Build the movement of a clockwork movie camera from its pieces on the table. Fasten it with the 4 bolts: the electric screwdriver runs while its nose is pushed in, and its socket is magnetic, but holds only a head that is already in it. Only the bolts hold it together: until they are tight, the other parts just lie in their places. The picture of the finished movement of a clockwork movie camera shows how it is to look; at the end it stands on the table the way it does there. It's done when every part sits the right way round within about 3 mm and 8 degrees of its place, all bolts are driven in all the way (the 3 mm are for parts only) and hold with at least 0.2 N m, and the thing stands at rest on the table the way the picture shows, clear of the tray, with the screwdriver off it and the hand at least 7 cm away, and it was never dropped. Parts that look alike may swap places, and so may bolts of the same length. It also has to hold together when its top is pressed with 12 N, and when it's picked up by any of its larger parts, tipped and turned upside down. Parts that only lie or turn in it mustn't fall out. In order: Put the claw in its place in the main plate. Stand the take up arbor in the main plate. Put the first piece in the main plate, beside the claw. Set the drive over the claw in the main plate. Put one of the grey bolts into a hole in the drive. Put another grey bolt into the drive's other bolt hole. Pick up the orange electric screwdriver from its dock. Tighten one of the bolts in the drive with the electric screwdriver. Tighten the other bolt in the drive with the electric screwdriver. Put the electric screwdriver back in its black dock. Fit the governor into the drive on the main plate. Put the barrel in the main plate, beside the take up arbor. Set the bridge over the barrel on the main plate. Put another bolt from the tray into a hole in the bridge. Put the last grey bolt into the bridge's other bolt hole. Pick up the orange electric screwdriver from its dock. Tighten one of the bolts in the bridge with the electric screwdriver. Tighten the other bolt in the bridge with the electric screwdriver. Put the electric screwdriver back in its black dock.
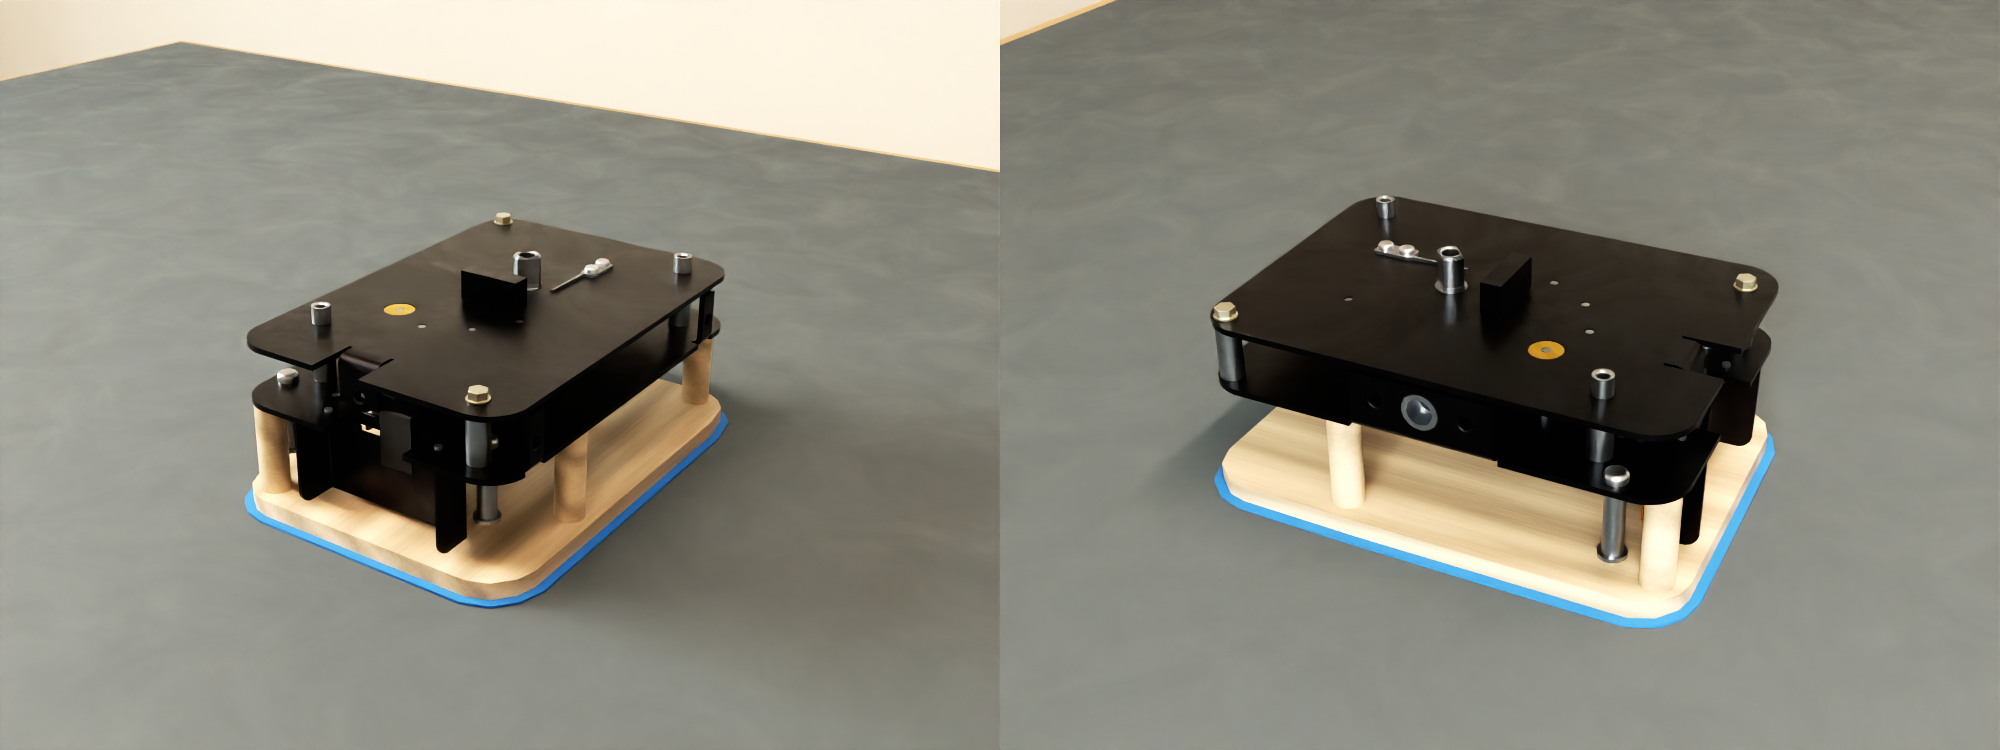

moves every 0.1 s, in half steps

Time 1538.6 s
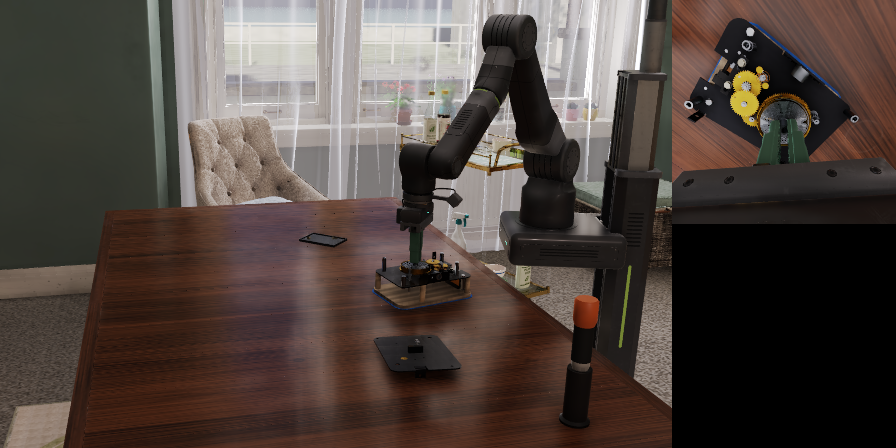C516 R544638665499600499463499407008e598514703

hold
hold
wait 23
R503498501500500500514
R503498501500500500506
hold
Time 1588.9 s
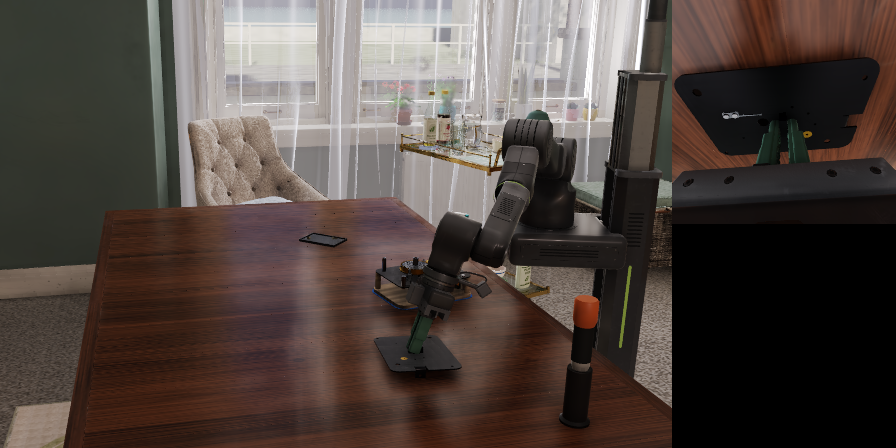C516 R535655581467594486513490401009e602568661

R505472509500496500500
R505458518502490499500
R509444534504480498500
R514442552505470497500
R517444568507458496500
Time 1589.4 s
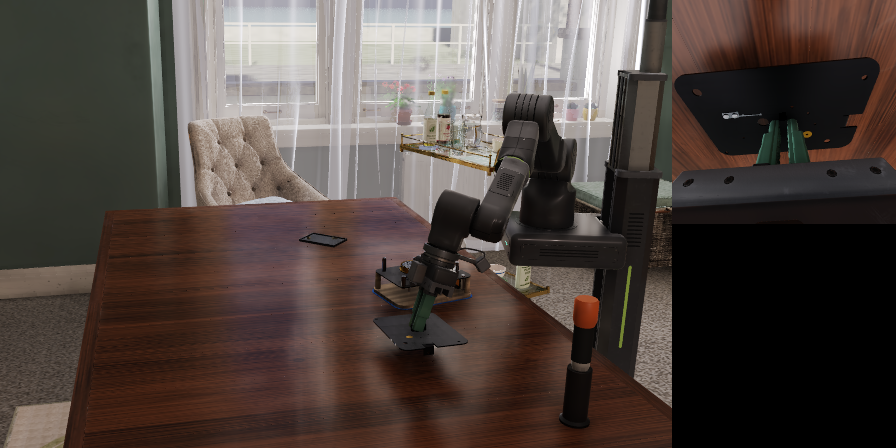C516 R537644588471594483528492404009e603552667

R518450577510450497500
R519454580510448497500
R517458584509446495500
R515460585507444496500
R514462587505444497500
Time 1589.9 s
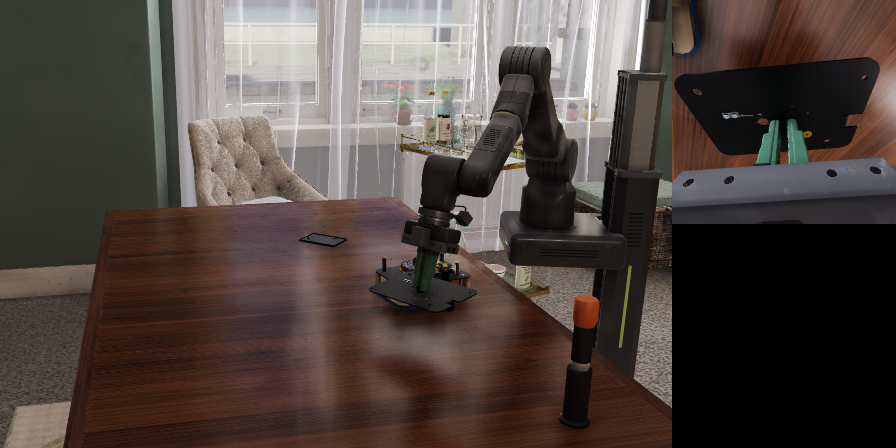C516 R541633610484596479572497430009e603528683

R519466587503444496500
R521472586501446497500
R519478587500446500500
R516484586498444501500
R516490586496444500500
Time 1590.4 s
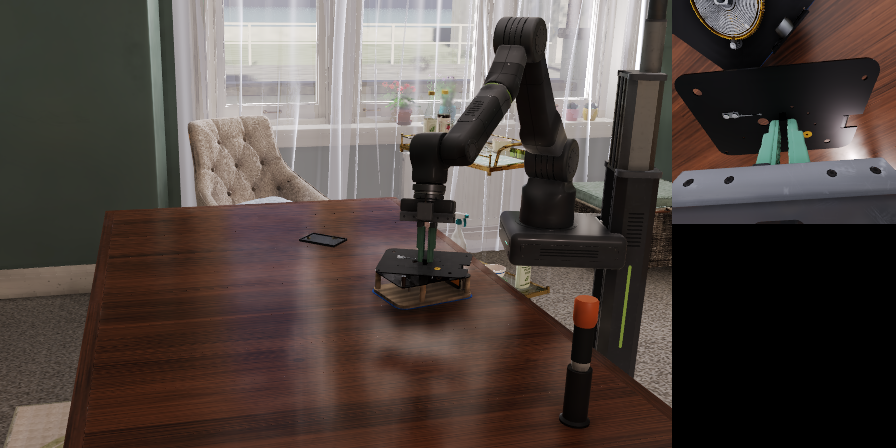C516 R546627634498596474597496477009e603514699

R517492584496444500500
R519492583494444501500
R518498581492446502500
R515506576492450502500
R515512562494460501500
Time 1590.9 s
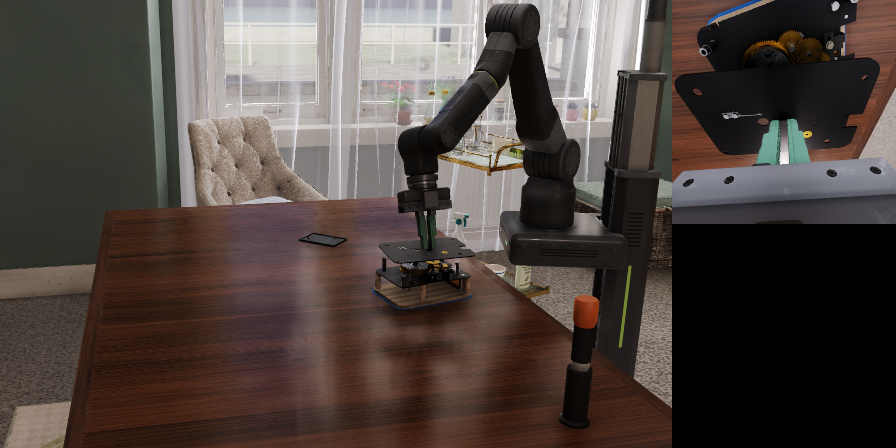C516 R551628656511595470596498529009e600507711

R513518545494472501500
R509518529496482502500
R504514516498492501500
R504506507
R502500504
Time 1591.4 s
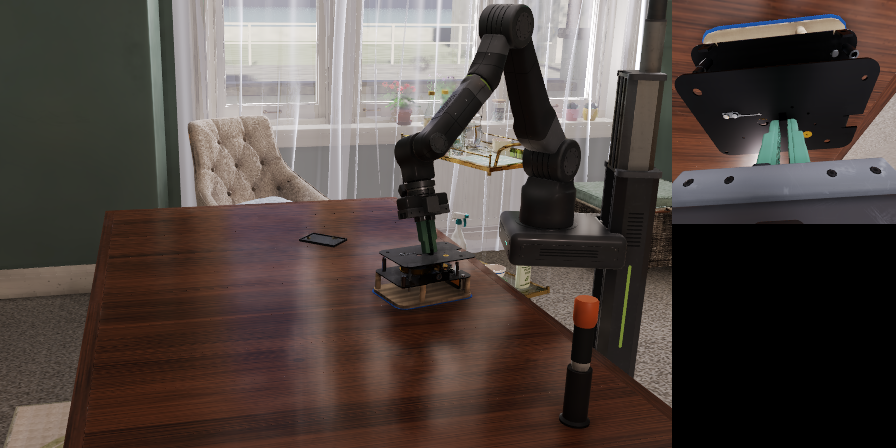C516 R552633663516594469590499543009e598508713

hold
hold
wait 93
R499496503
R498496505
R496498509500498500500
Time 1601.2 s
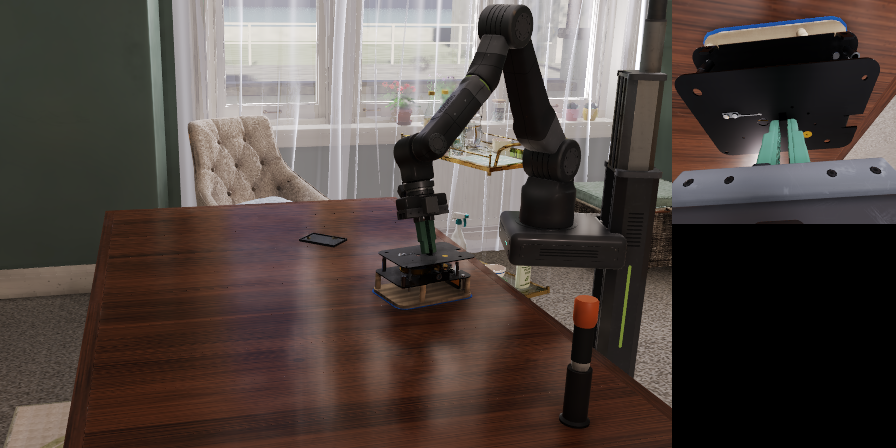C516 R552633664516594469590499544009e597508713

R493500513501498502500
R494500510
R497500508
hold
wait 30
R502498504
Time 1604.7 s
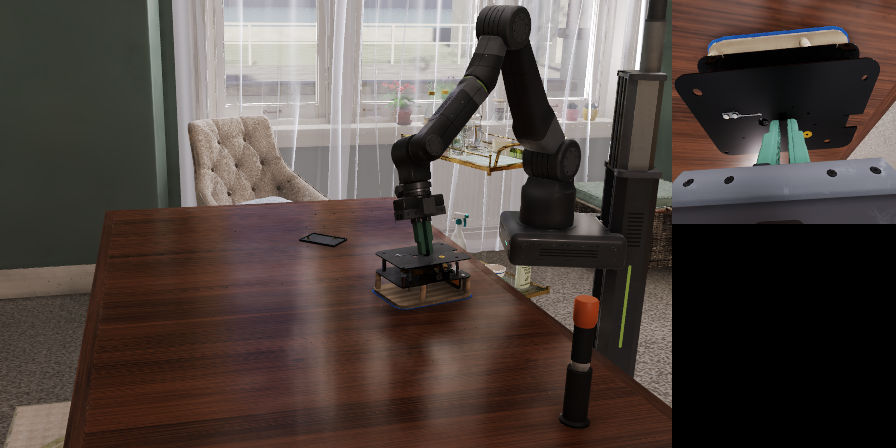C516 R550634666515594469590500544009e596509713

hold
R504498503
R503498501
R503498501
hold
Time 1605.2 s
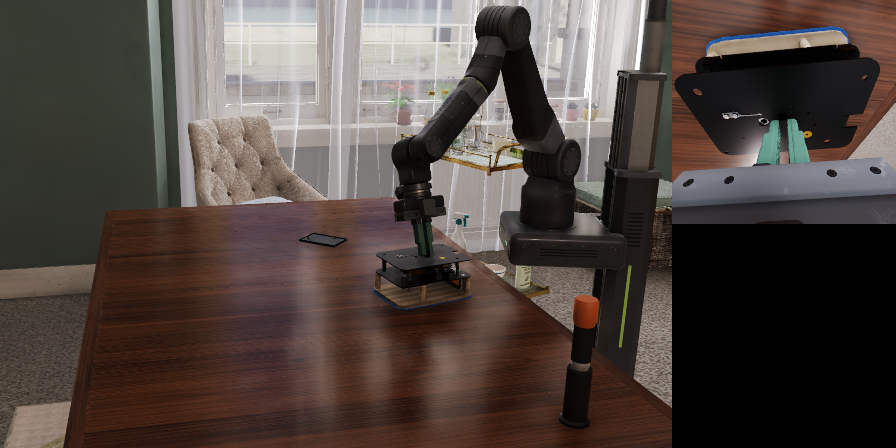C516 R551635666515594469590500544009e596509713

R501498502
hold
hold
hold
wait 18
R501496502
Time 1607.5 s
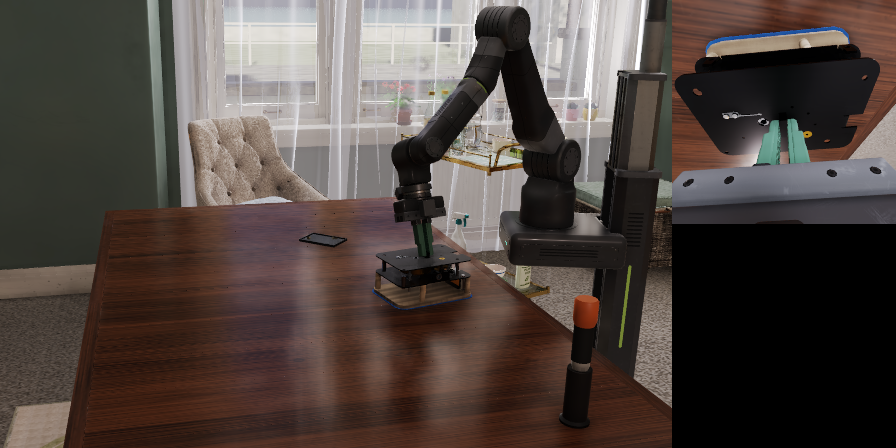C516 R551635666515594469590500544009e596509713

R501498502
hold
R501498502
R501498502
R501500502
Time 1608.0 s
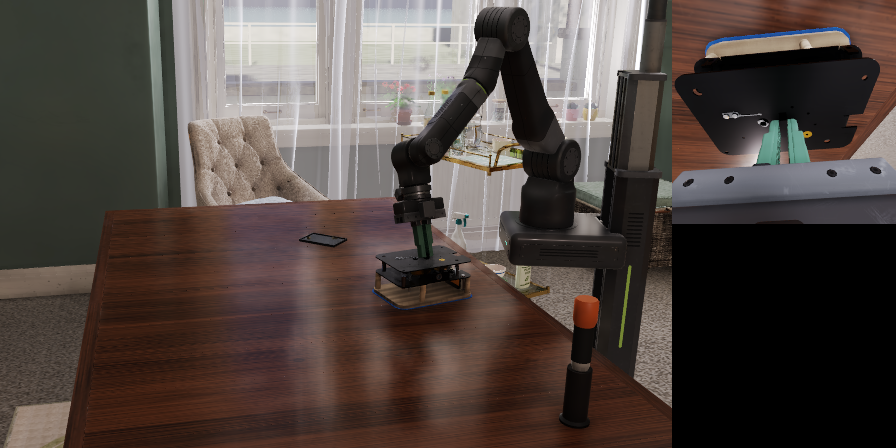C516 R550636666515594469590500544009e595509713

R501500502498500501500
hold
R504498503
R504500503
hold
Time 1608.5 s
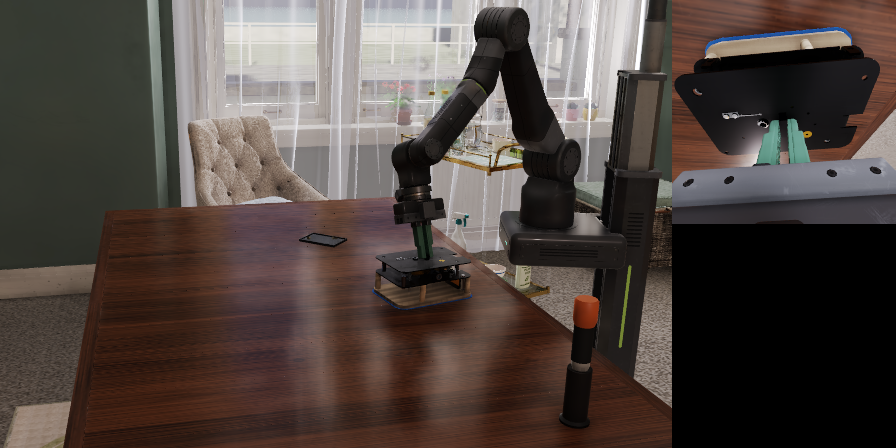C516 R550636666515594469590501544009e595510713

R502500504
hold
hold
hold
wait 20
R504500503
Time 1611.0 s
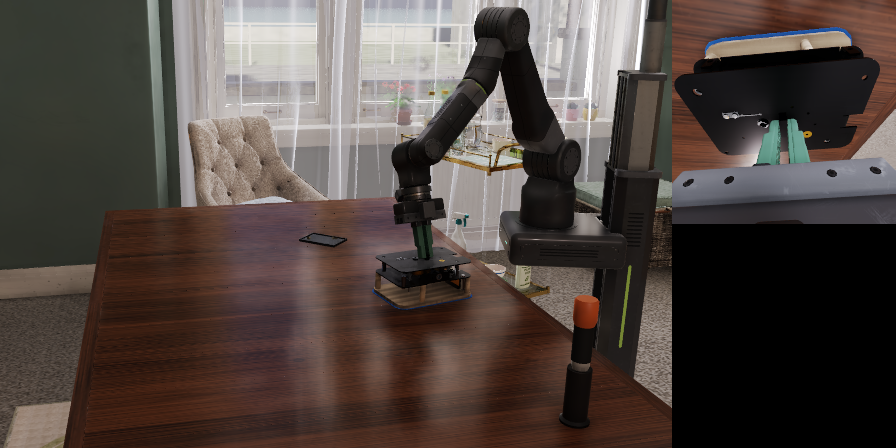C516 R551636666515594469590501544009e595510713

hold
R505498504
R504496503
R502496504
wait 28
R501496502
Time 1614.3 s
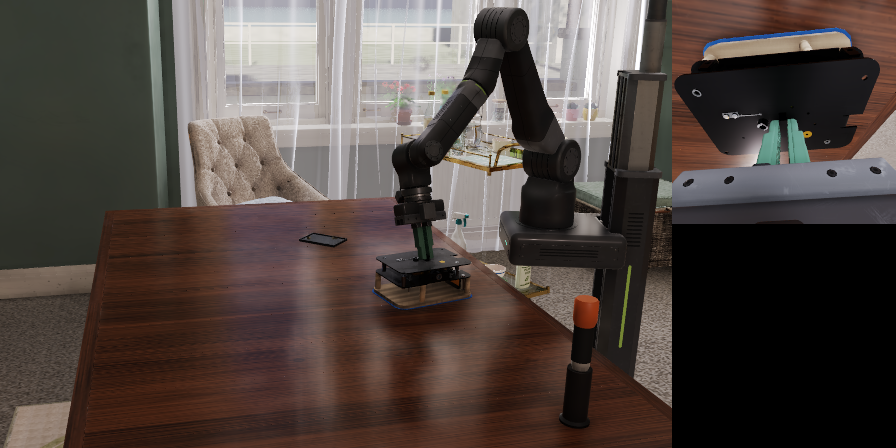C516 R551637666515594469590500544009e595510712

R501498502
hold
R503498501
hold
R503498501
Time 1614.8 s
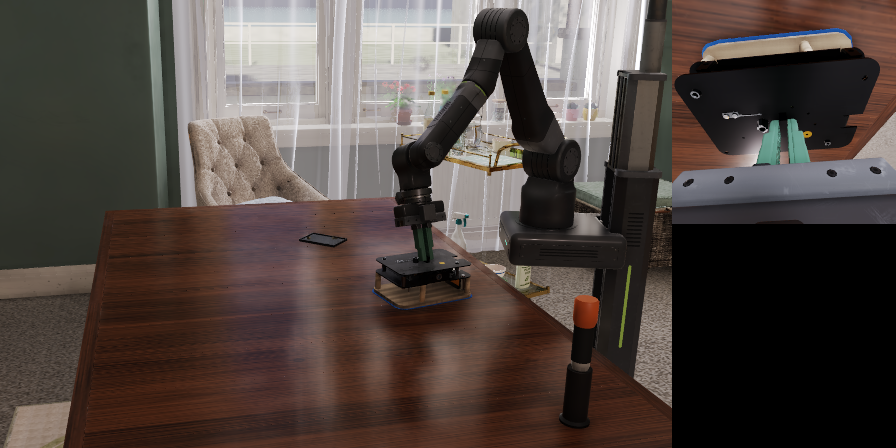C516 R551638666515594469590500544009e595510712

hold
R503498501
R503500501
hold
R501502502
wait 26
R501498502
R499498503
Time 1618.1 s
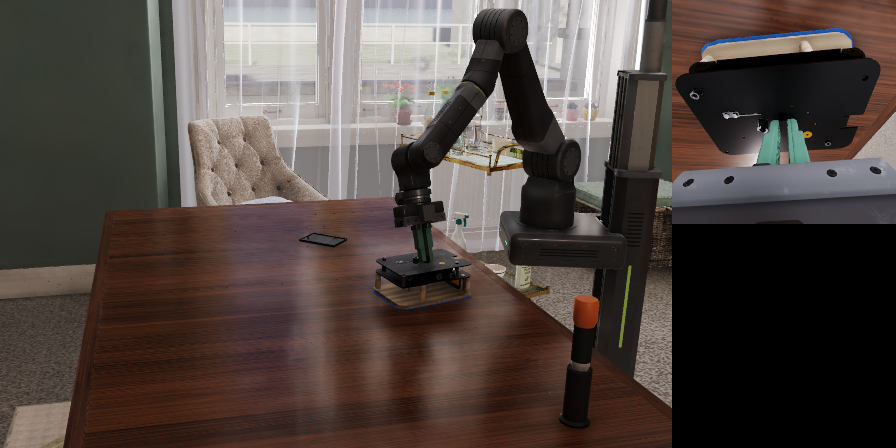C516 R551638666516594469590500544009e594511712

hold
R500496500
hold
R502498499
hold
R503498501
R501498502
hold
R501500502
R501502502
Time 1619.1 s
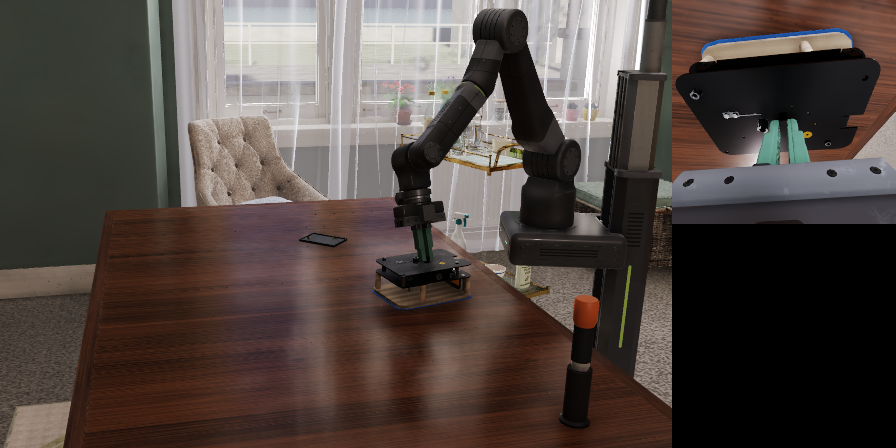C516 R551638666516594469590500544009e594511712

hold
hold
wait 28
R501502502500500500514
R501502502500500500504
hold
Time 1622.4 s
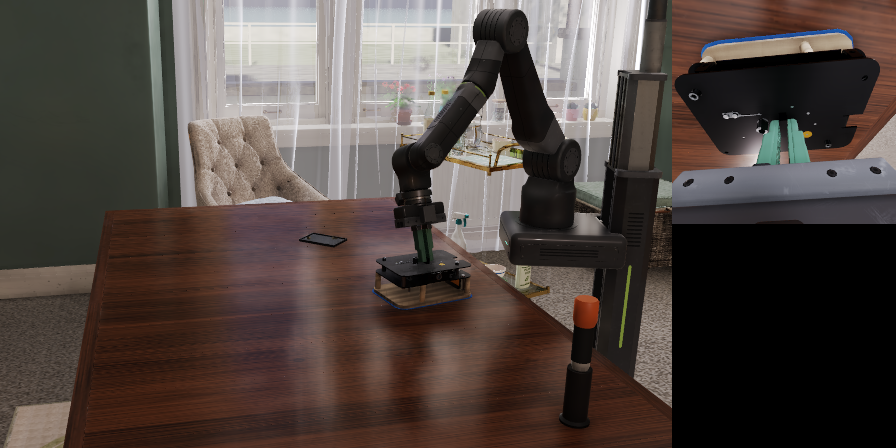C516 R551639666515594469590500544009e594511712

hold
hold
hold
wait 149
R501498502
R501492502
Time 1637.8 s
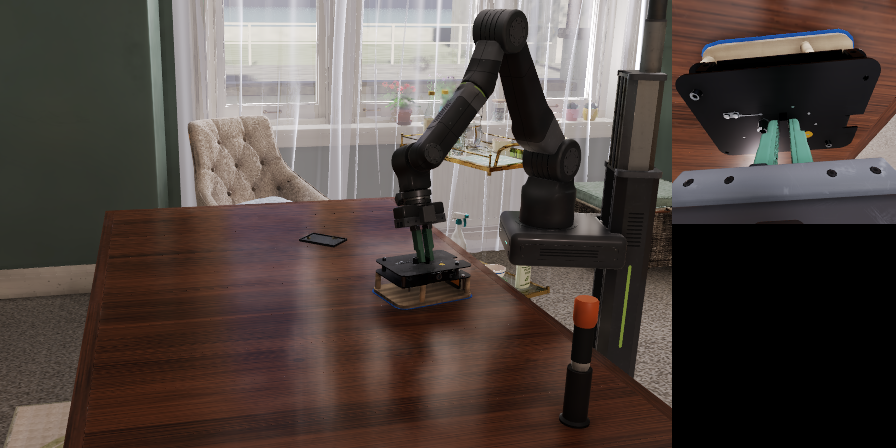C516 R551639666515594469590500544013e594511712

R502482504
R501474506502504499504
R496474514504516495500
R491478521505526493500
R485482531508538489500
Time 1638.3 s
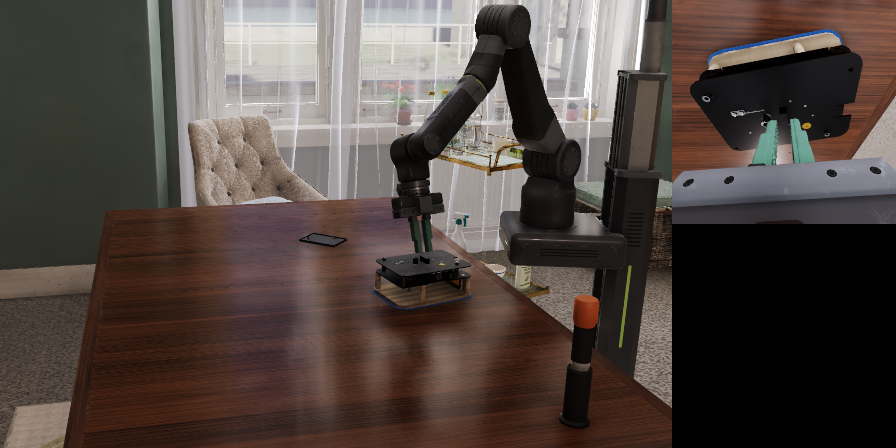C516 R549633668515594470594496534017e596508715

R483486541510548485500
R481492546510552485500
R479498547511554487500
R478498548513556486500
R477498546513556486505
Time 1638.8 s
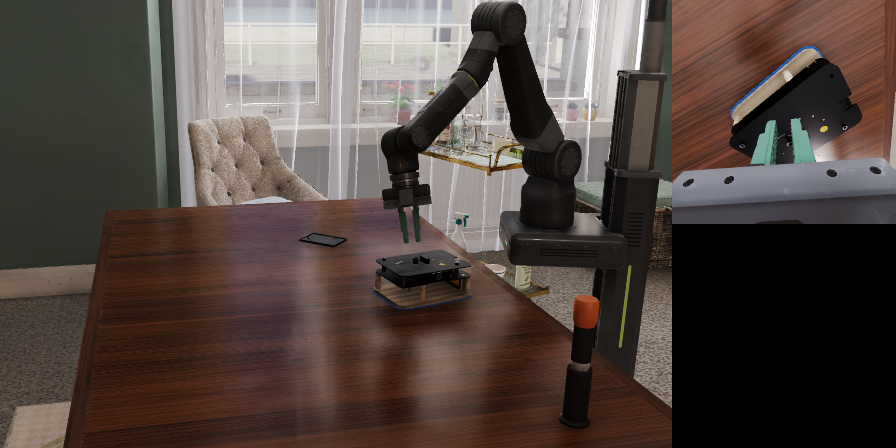C516 R543631680513595473597482483017e594507720

R477498546511554487500
R479498545511554487503
R480498544511556487500
R480500544511556487500
R479500545511556490500
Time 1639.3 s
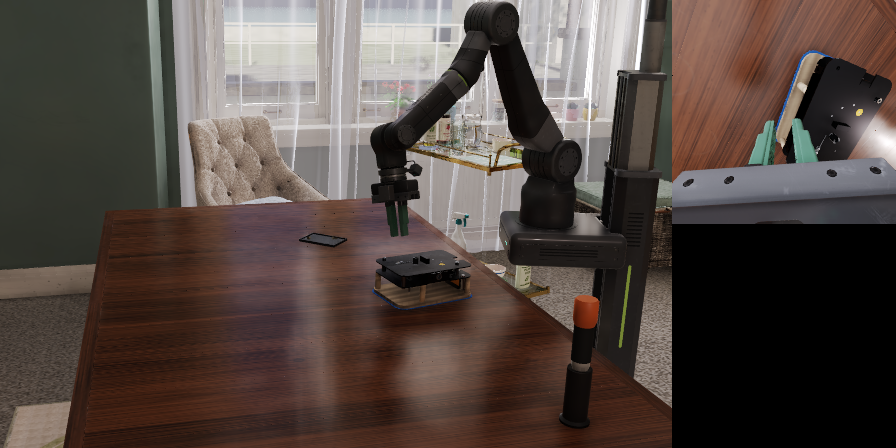C516 R537631692512597477571475434020e591507725

R476500544511556490500
R479502545511556490500
R479504547511556490504
R479504545511556490500
R478504543511556492505
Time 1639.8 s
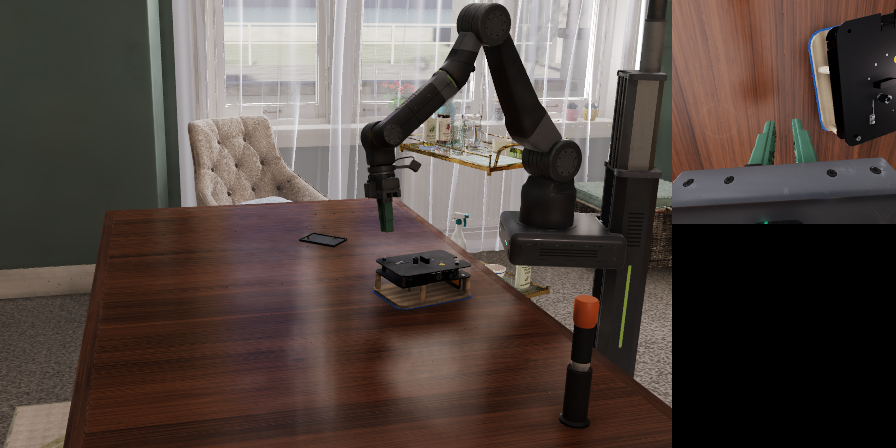C516 R530632705510598481524479405020e587508729

R478502543510556493500
R480500544510558493500
R480502544510558493500
R479504542510556493500
R478506543510556493500
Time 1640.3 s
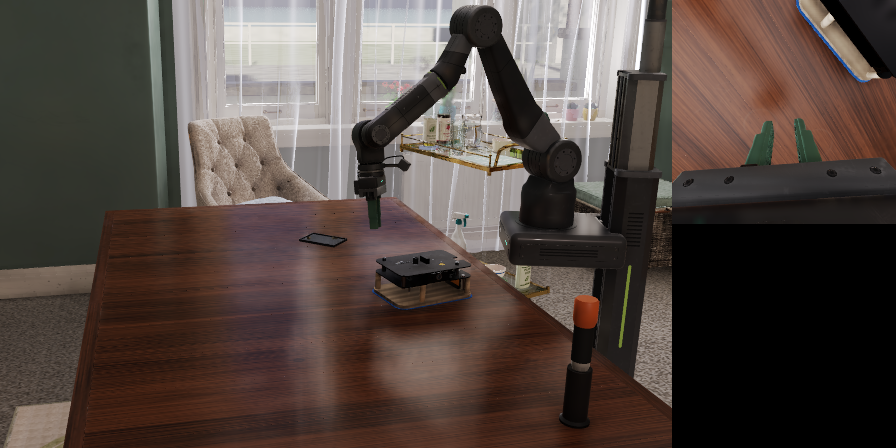C516 R524633717508598485468488406025e583509734

R479506545508558494504
R479506545509558495500
R479506545509556495505
R479508545509556495500
R477508546509558495500
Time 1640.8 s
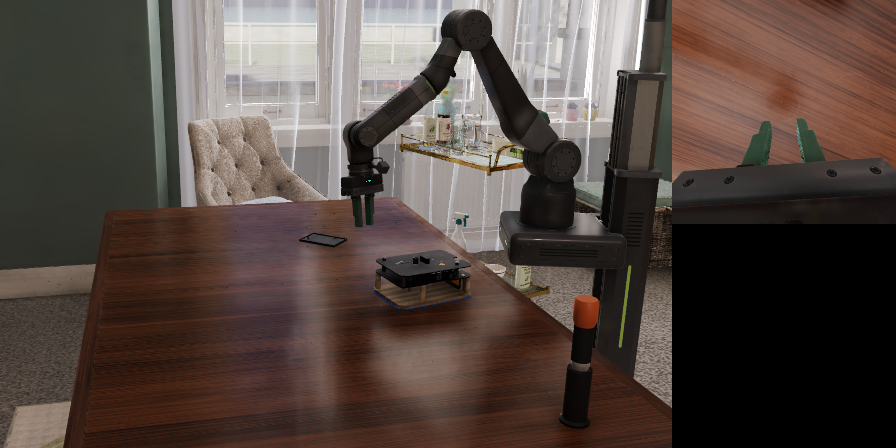C516 R517636729507599489423498436030e578512738

R476508544507558496500
R476510544507558496500
R479510545508558498500
R479508547508558498506
R481506546508556498500
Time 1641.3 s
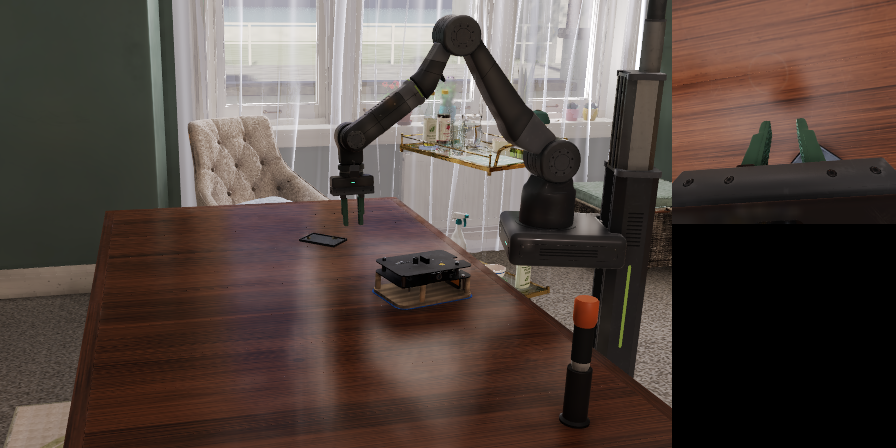C516 R510639741505600492401504488030e573515743

R481508546508556498500
R480512544508558498500
R479514545506558499497
R479514545507558501500
R479512545507558501500
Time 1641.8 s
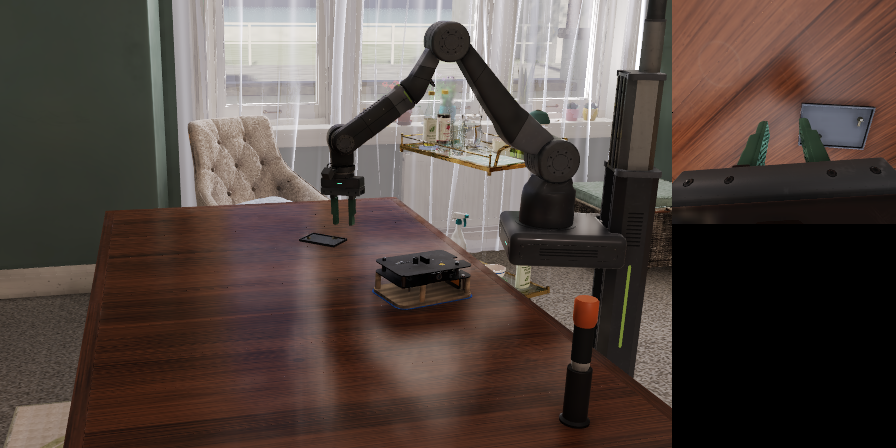C516 R504642754504600497410505543036e568519748

R477512546507558501500
R478514548507558501500
R479516542505554502500
R482516539505550502500
R486518530504540503500
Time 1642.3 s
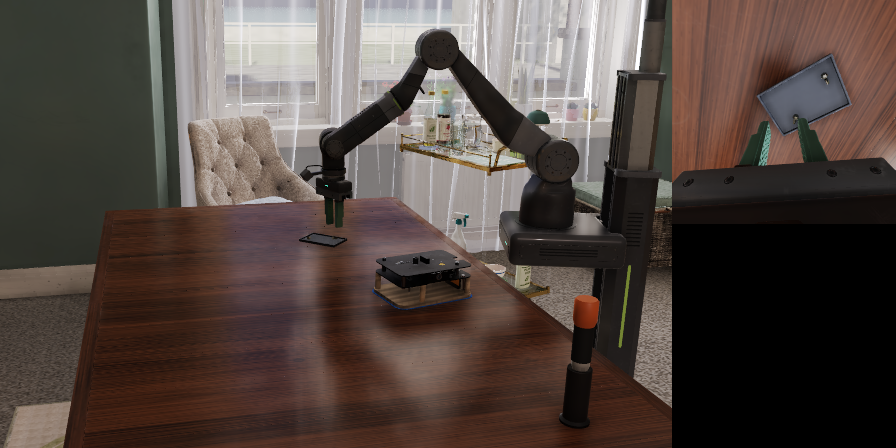C516 R498647766503600500444501583033e562524753

R491518521503528501500
R495514512503516501500
R500508504
R503502501
R502500499
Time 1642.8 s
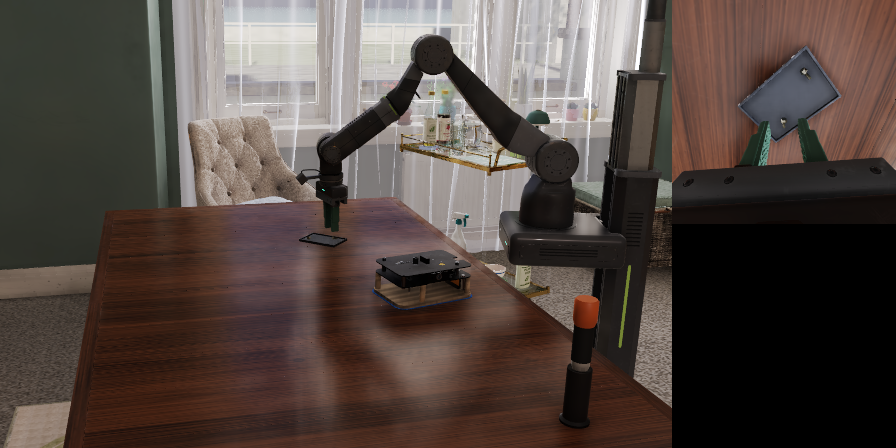C516 R496650769502600502456500590033e560527754

R502500499500500500500
hold
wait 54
R500498500500500500490
R500502500500504500500
R500506500500506500480
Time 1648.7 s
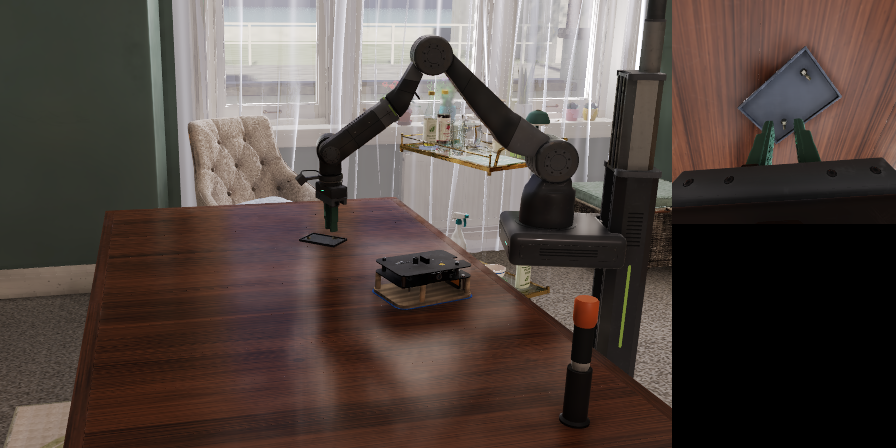C516 R496651769503600502458500591014e560527754

R500510500500508500500
R500512500500508500500
R503514501
R503518501
R503518501
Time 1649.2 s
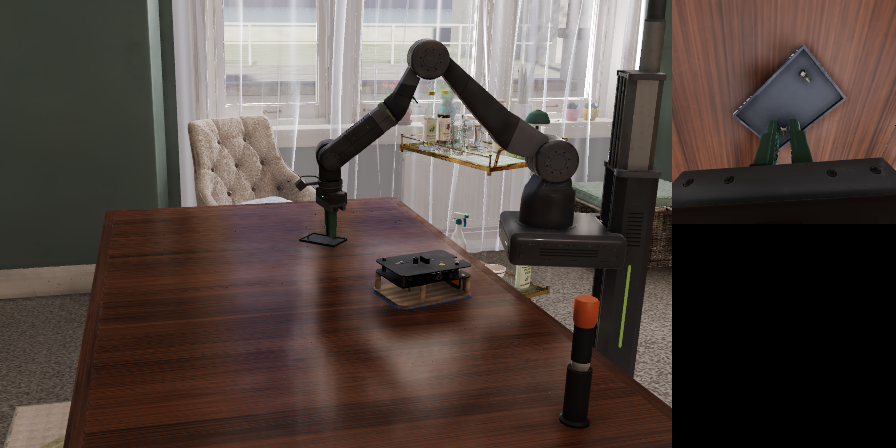C516 R496655769503600501462500592013e558530754

R501516502
R503510501
R503506501
hold
hold
R502498499
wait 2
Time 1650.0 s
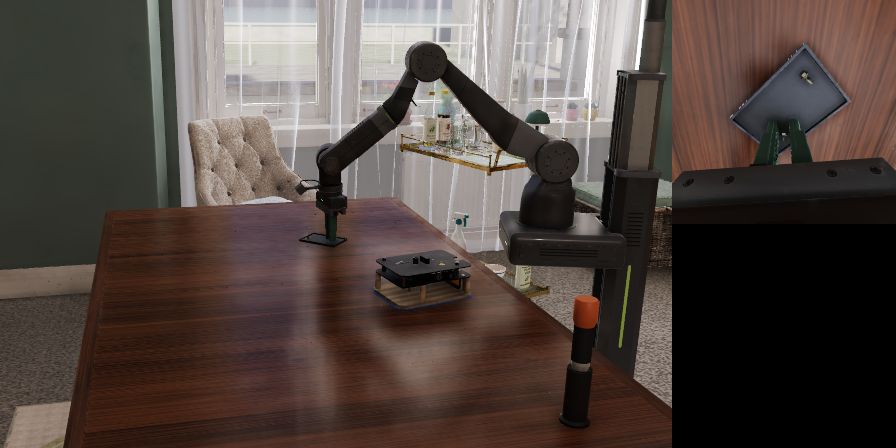C516 R496658769503600501462500592013e557532754

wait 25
R502500499
R504502498500502500488
hold
hold
hold
hold
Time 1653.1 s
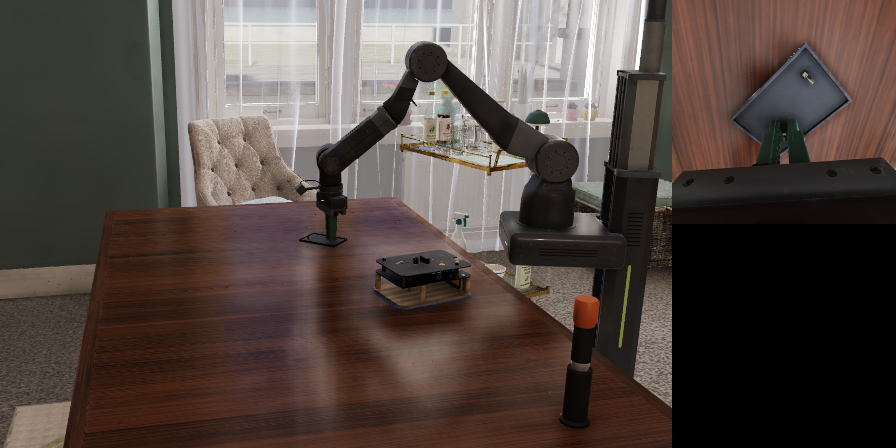C516 R496658769503600501463500593009e557532754

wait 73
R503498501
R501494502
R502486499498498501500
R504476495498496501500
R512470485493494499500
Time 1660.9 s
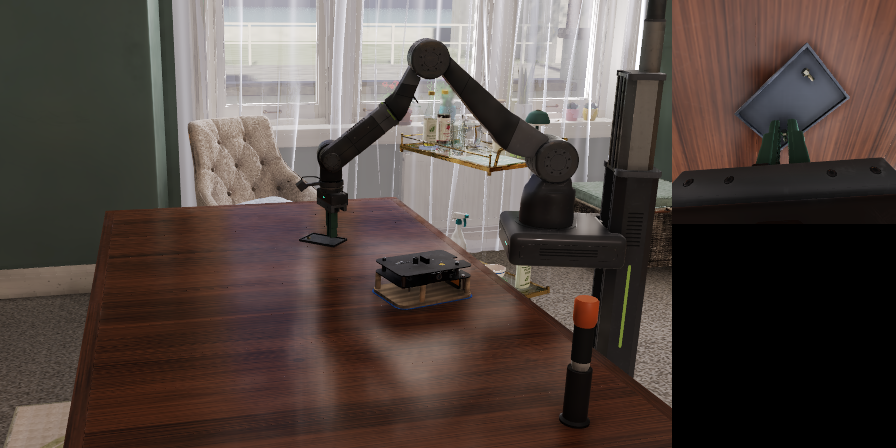C516 R497654768503600500461501592009e558530754

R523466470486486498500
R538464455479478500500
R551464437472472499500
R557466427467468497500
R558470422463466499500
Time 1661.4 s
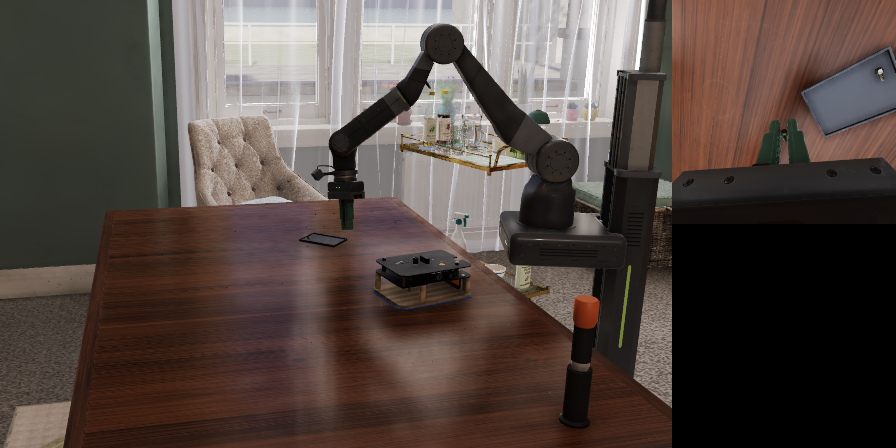C516 R509645752507597477440522577009e566520754

R561470423462466502500
R561468427463466506500
R562470429461468507500
R566472427460468510500
R566476424461470512500
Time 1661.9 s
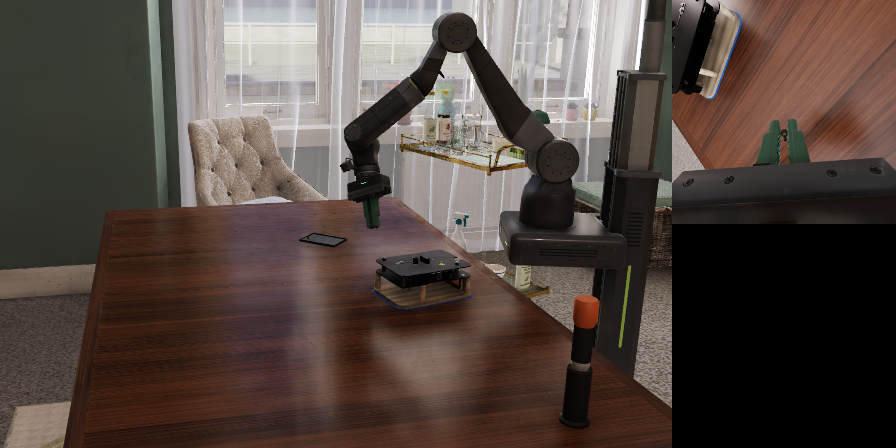C516 R526638732511584448418538543009e574513753

R564480424461470512500
R562484425460472514500
R561482427459474517500
R560480425458476520500
R561482423459476521500
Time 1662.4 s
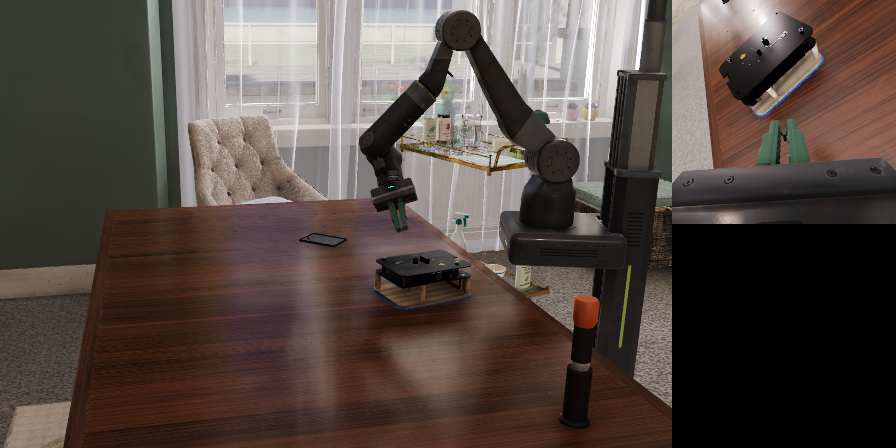C516 R542633711516563424406532507009e575512751

R562484420458478522500
R564484419454480524500
R564488424457482525500
R561494432461486525500
R552500444466490520500
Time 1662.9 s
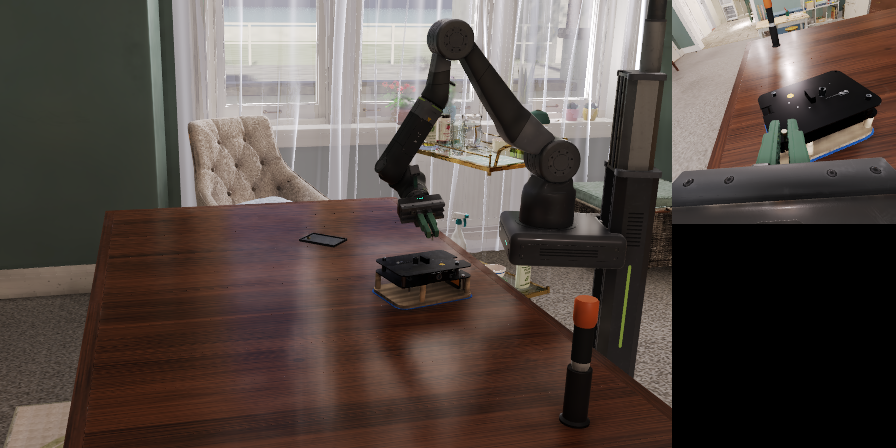C516 R559630690519534408402507483009e570517745

R536508461475492513500
R523514479484496508500
R513512491
R506508499
hold
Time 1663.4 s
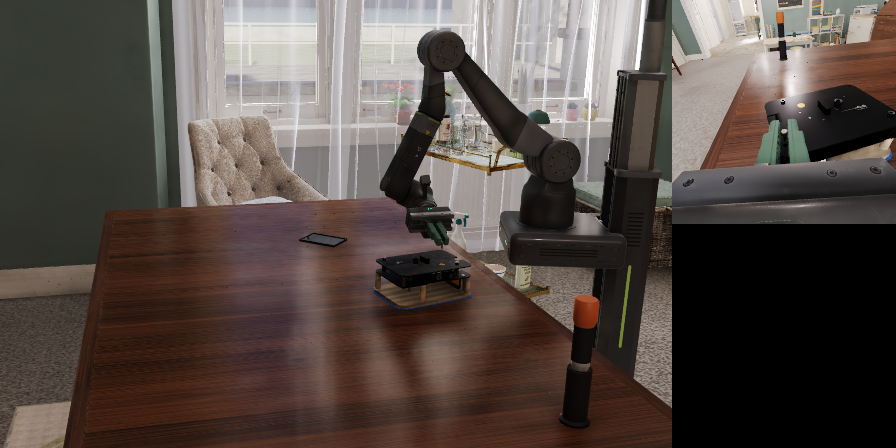C516 R563633685519526405402500480009e564524742

hold
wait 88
R503500501
R503506501
R503512501
R503512501
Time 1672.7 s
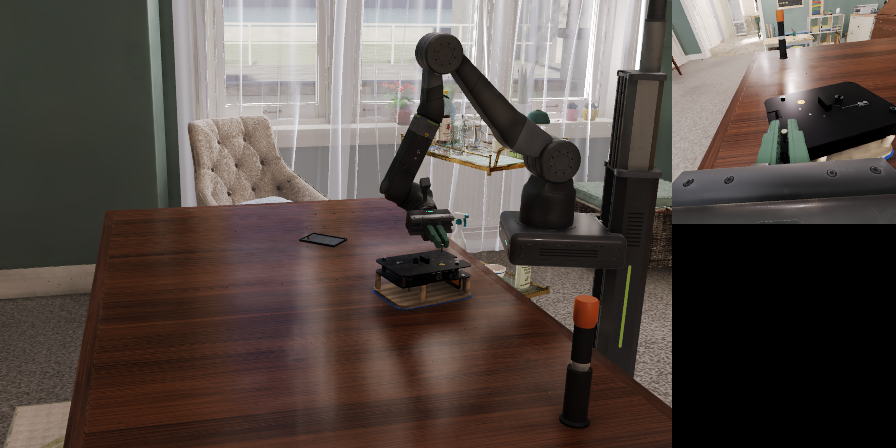C516 R563635685519526405402500480009e563526741

R503508501
R503504501
hold
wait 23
R502502499
R502504499
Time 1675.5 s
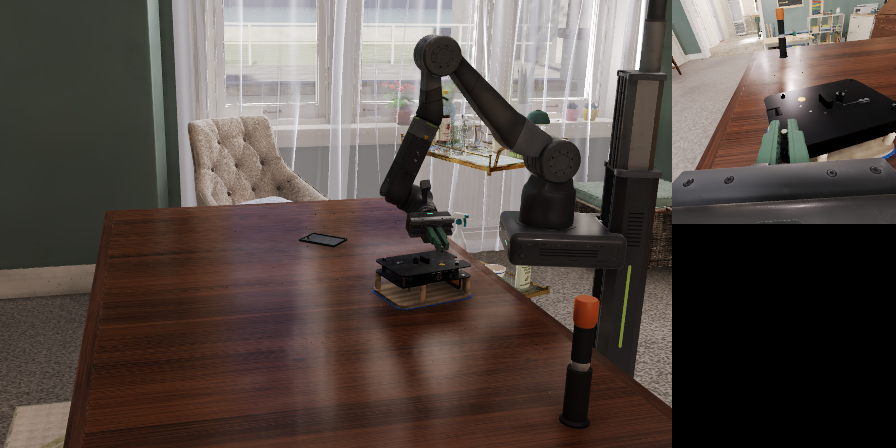C516 R563636685519526405402500480009e562527741

R502504499
R502504499
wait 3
R500502500501500502500
hold
hold
R502502499
hold
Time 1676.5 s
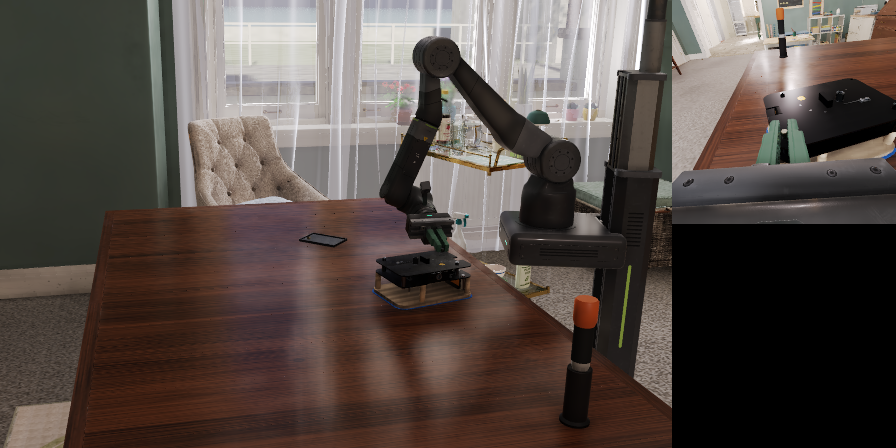C516 R563637685519526405402499480009e561528741

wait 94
R501502502
hold
hold
hold
hold
hold
hold
hold
hold
hold
hold
hold
hold
hold
hold
hold
hold
hold
hold
R500500500500500500514
R500500500500500500503
hold
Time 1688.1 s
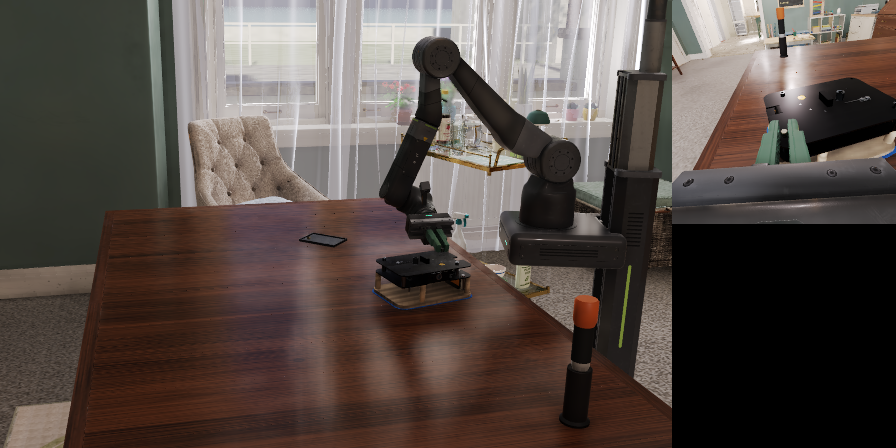C516 R563637685520526405402500480020e561528741

hold
hold
hold
R503498501
hold
hold
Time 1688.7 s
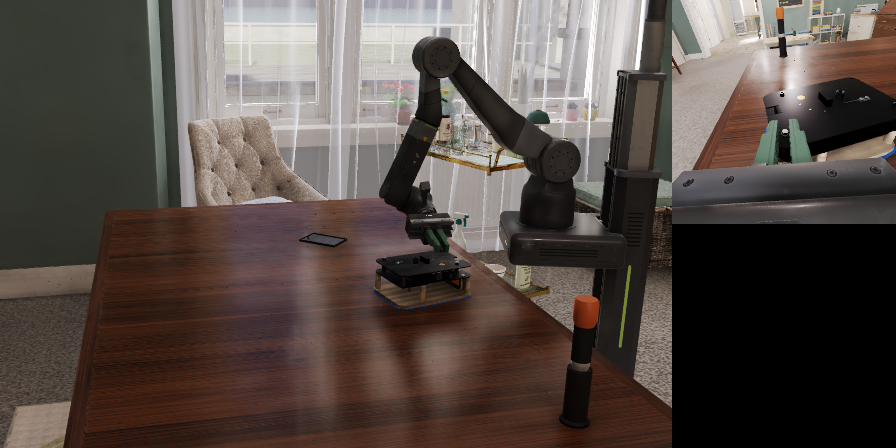C516 R563637685520526405402500480012e561528741

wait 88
R503496501
R501490502
R499482503
R495474507503500501500
R484474517508500503500
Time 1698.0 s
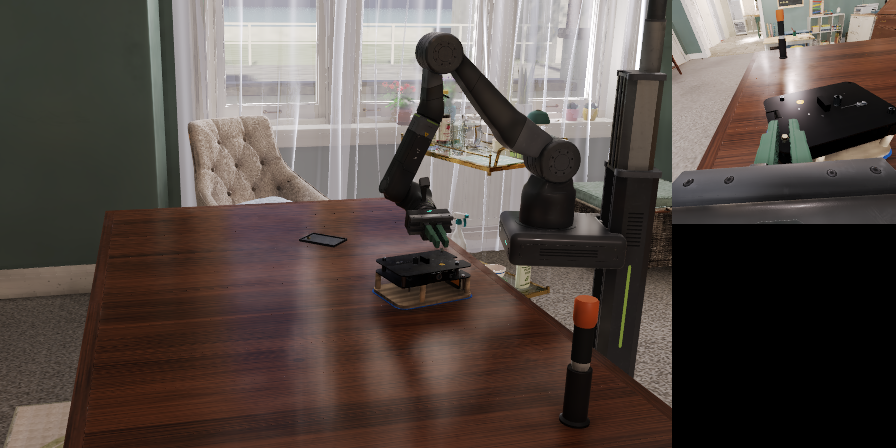C516 R562634686520527406402500480012e564524742

R472478528513500502503
R453484545520500503500
R439490559527500504500
R434498564530502505495
R434504564531502504494
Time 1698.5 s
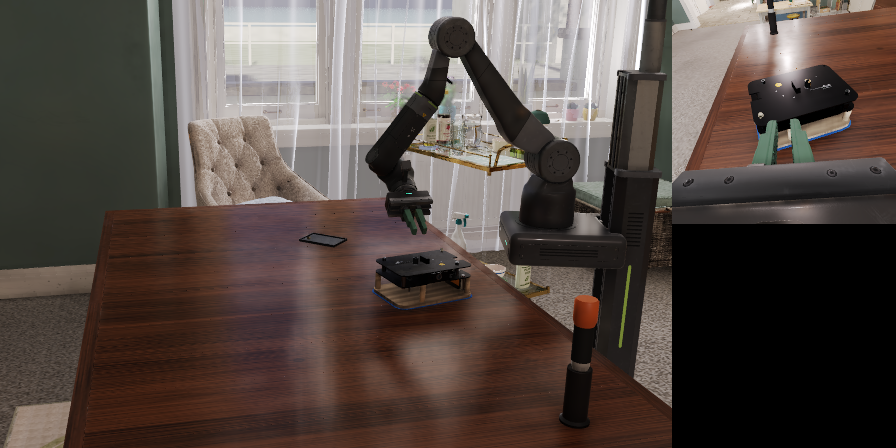C516 R548630699518546413402501480015e572515749

R432508568531502504500
R429508571532502506500
R430510568532500506500
R430510564531500507500
R430514564531502507500
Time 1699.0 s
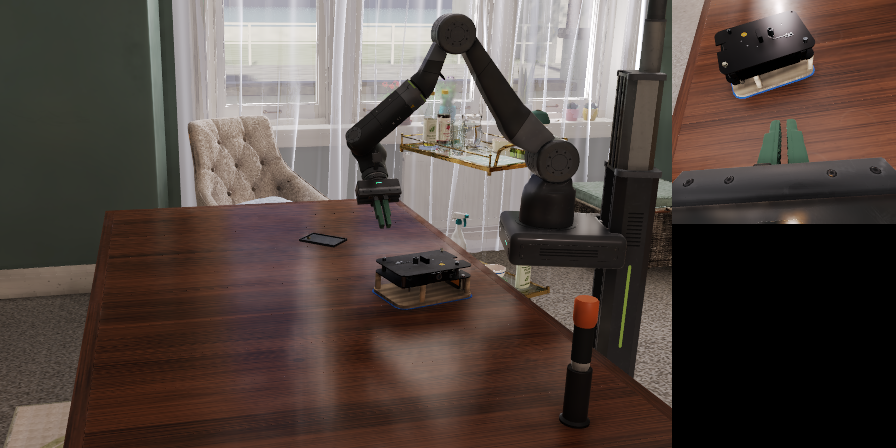C516 R528633718515570430402502481007e573514752

R429516567532502506500
R430516568532502506503
R430514568532502506493
R431514570532502506500
R431516570531502507500
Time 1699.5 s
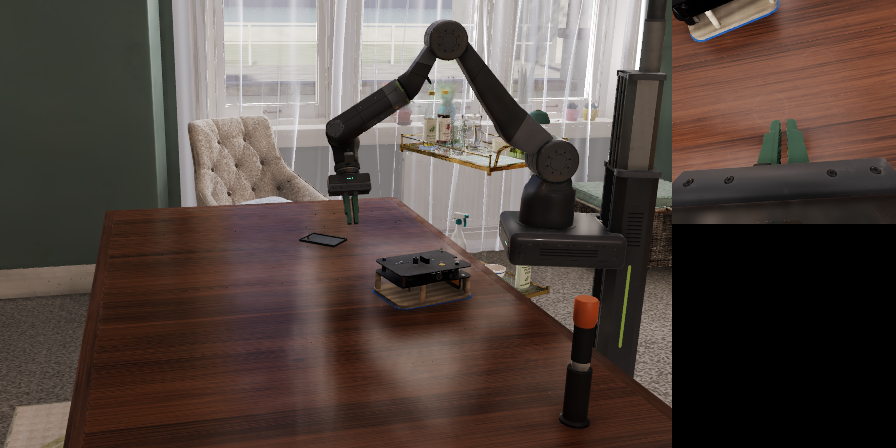C516 R508636737510588453401503484008e568518754

R428520569531502507500
R426520566531502508500
R428524565533502507500
R433526567532502506500
R435530566531502507500
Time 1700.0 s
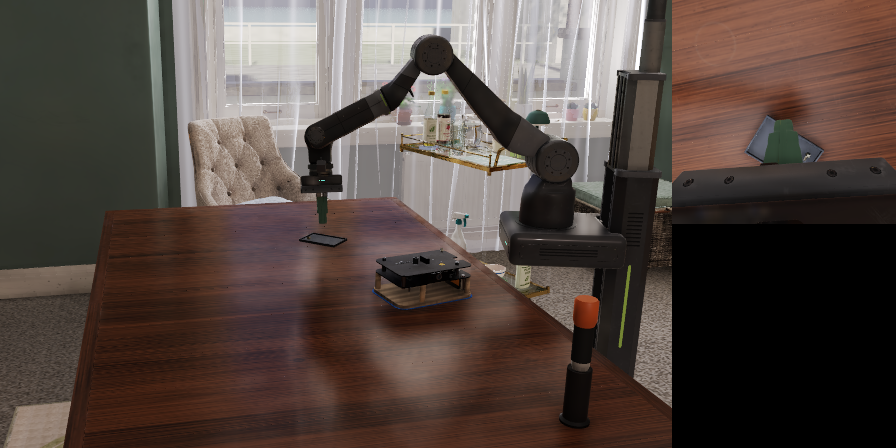C516 R488642756504598481401502487000e559528754

R437532565529502507500
R446532553523502506500
R460530537518502504500
R479522520511500503500
R493514508
